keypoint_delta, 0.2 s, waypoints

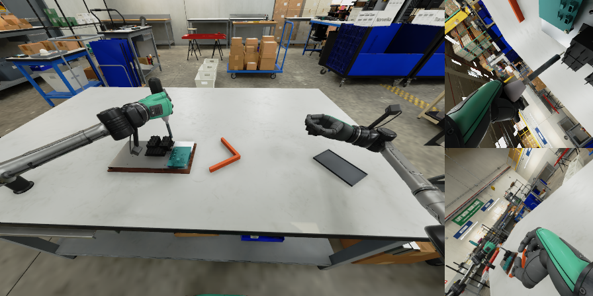R 286 284 404, -95 -7 -31, -31 0 95, 3, tips 17 34 107, 18 60 108, 6 43 74, -10 41 66, -21 39 60. L -233 251 513, -38 11 92, -92 -13 -36, 0, tips 15 -62 117, 21 -47 118, 3 -28 113, -10 -35 72, -23 -36 70. Base. Head 2 29. Camera 433, 0 69 73, 100 1 0

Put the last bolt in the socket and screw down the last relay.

R500499501502501493499502502t500500500i500501500m500500500r500500500l499501499 L499509499496499499505501502t511487492i498511494m500502499r500496492l502496489 B500499500 E503500
